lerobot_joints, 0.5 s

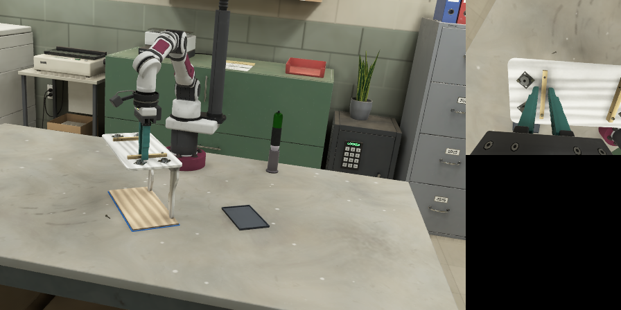R joints -3 45 58 -27 92 -151, 511 23 203, -1 -1 -100, -81 -58 1, 20. Camera 1778 473 669, -94 -15 -32, -19 98 9
{"j1.pos": -2.6, "j2.pos": 45.0, "j3.pos": 58.1, "j4.pos": -27.5, "j5.pos": 92.2, "j6.pos": -150.5, "grip.pos": 24}

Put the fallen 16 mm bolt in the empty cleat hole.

{"j1.pos": -2.6, "j2.pos": 44.7, "j3.pos": 56.6, "j4.pos": -28.5, "j5.pos": 94.7, "j6.pos": -151.5, "grip.pos": 24}
